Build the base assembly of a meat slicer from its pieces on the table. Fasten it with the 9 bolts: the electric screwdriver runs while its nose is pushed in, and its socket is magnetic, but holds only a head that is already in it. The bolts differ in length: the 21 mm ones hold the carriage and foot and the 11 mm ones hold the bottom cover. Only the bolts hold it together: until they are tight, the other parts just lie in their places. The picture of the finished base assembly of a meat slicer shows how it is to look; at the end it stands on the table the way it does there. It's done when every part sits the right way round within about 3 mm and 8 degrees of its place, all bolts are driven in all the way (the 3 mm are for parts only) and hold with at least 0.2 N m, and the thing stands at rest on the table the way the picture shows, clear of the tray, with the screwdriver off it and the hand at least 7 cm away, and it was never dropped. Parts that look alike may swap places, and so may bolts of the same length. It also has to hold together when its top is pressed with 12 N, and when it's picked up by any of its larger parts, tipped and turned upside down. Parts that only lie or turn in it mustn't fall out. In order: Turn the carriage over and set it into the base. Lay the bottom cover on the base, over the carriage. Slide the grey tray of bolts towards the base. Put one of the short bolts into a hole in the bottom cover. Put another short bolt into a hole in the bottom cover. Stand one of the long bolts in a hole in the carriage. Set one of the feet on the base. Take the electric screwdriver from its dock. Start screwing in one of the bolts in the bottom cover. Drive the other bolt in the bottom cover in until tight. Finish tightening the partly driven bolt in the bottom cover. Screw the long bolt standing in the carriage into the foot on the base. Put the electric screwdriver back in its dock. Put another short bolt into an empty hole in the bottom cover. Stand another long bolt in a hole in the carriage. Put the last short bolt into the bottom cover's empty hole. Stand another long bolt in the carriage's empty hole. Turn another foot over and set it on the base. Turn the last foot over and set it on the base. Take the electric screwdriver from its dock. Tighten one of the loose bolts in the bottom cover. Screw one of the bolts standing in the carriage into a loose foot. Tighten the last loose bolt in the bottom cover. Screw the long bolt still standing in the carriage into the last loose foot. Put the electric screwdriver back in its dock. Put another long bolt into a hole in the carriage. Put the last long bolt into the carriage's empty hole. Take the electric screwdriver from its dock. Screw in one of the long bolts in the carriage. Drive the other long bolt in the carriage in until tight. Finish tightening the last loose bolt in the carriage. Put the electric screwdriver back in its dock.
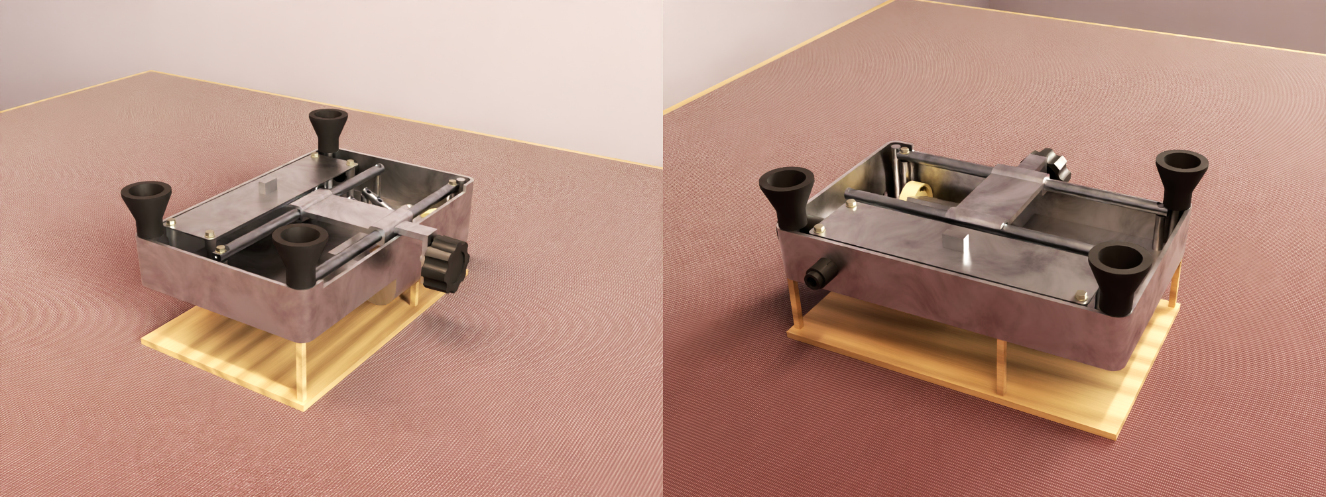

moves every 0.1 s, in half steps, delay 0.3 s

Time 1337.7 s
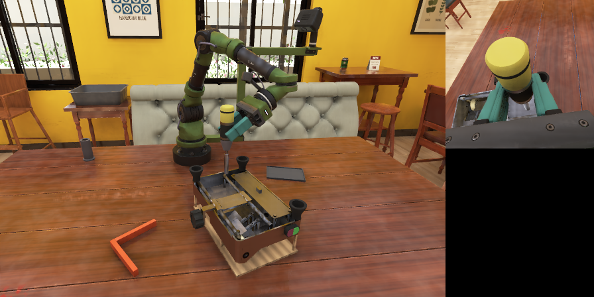C524 R501565417425556465457500590038e488509486

R512494394498486500500e515548442
R510500394498486500500
R511504398498488500500
R511506410498488500500
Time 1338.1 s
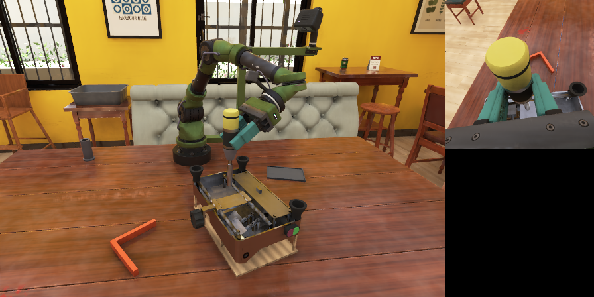C524 R504562394429556458449500586038e493517475

R511506431498490500500
R507506452498494500500
R505504473500496500500
R504500487
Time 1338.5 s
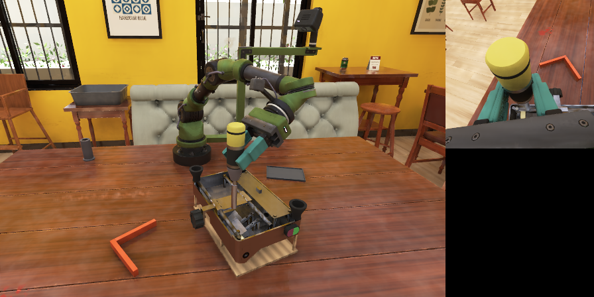C524 R506563372432556452442500582038e498531462

hold
hold
hold
hold
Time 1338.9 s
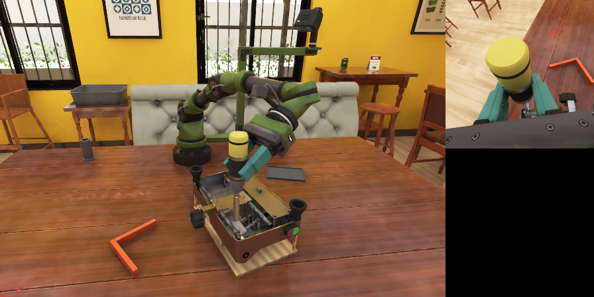C524 R506564365434556450440500580038e501539458

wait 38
R500500500
R502508502
R505518503
R505526503
R507530503
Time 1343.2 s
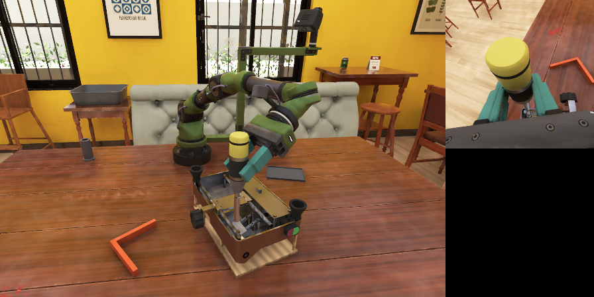C524 R506564365434556450440500580038e501539458

R505524503
R502514502
R500506500
R502506500
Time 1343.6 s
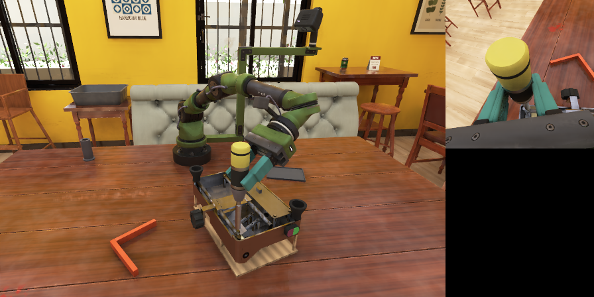C524 R508570366434556450440500580038e500539458

R502506502
R500506502
hold
hold
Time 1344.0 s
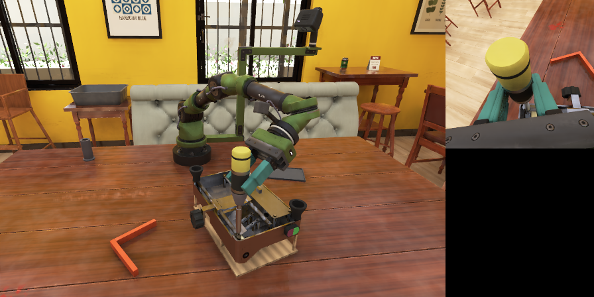C524 R508572366434556450440500580038e500539458

hold
hold
hold
hold
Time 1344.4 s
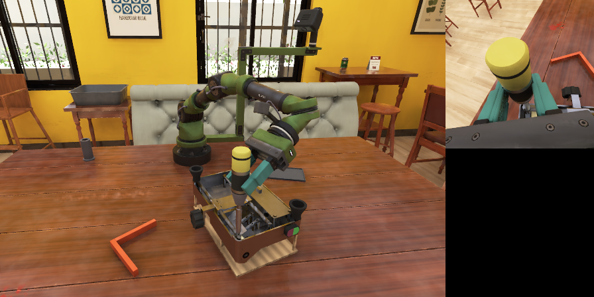C524 R508572366434556450440500580038e500539458

R500508502
R500512502
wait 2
R500502500
R500498500
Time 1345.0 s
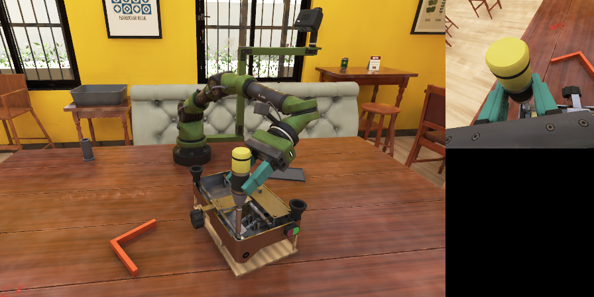C524 R508573366434555450440500580038e500539458

hold
R500500500
hold
hold
hold
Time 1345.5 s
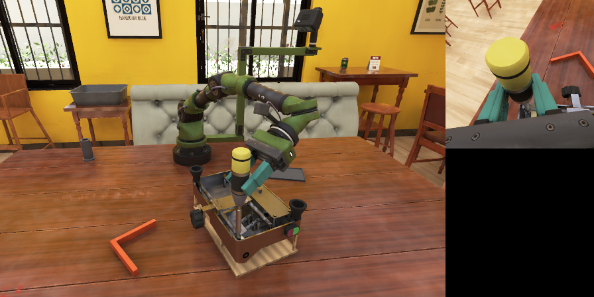C524 R508573366434556450440500580038e500539458

hold
R500504502
R500508502
R500510500
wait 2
R502508500
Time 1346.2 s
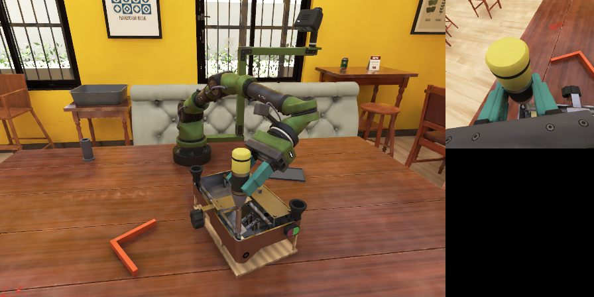C524 R508573366434556450440500580038e500538458

R500508502
hold
R498508502
hold
